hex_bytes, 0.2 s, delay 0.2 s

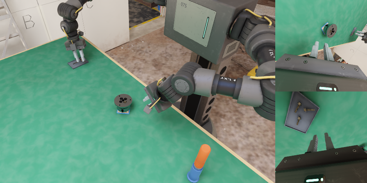R -348 754 1034, 15 97 -20, 99 -16 -4, 24. L 43 649 587, -35 82 45, -51 -57 65, 18. Base. Camera 827, 0 71 71, 100 0 0

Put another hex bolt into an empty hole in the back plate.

8786DF8468ED84BB55C14800800800800800800D55800800800
